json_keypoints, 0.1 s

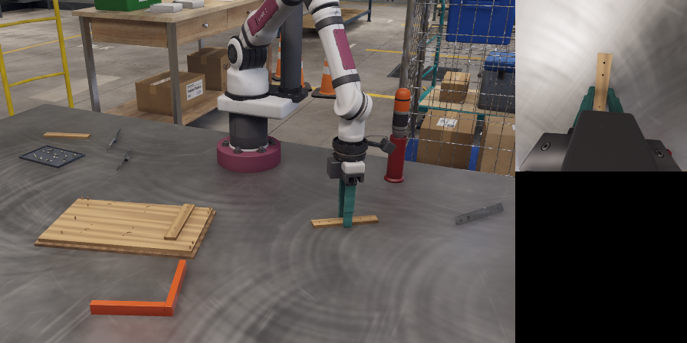R 223 331 774, 0 0 -100, -83 -55 0, 23. Camera 1176 582 1318, -82 -39 -41, -42 91 -1
{"arm": {"points": [222.3, 331.3, 893.9, 240.5, 343.1, 774.0, 204.9, 319.5, 773.9]}}

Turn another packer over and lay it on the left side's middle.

{"arm": {"points": [222.3, 331.2, 897.9, 231.1, 336.9, 777.9, 214.3, 325.7, 777.9]}}
